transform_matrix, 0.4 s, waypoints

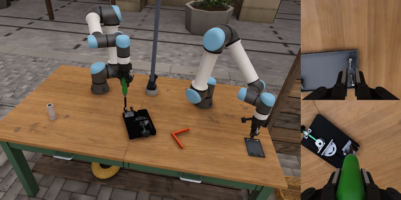R 370 -115 300, 0 0 -100, -42 -91 0, 33. L 400 715 60, 0 0 -100, -100 5 0, 11. Camera 1505 226 1048, -79 -12 -60, -18 98 3
right matrix: 0.906 -0.424 0.002 0.370 -0.424 -0.906 0.004 -0.115 0.000 -0.005 -1.000 0.300; gripper: 0.033
left matrix: -0.054 -0.999 -0.002 0.400 -0.999 0.054 0.000 0.715 0.001 0.002 -1.000 0.060; gripper: 0.011

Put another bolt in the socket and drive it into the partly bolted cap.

right matrix: 0.906 -0.424 0.003 0.369 -0.424 -0.906 0.004 -0.116 0.001 -0.005 -1.000 0.295; gripper: 0.024
left matrix: -0.054 -0.999 -0.003 0.400 -0.999 0.054 0.000 0.715 0.000 0.003 -1.000 0.060
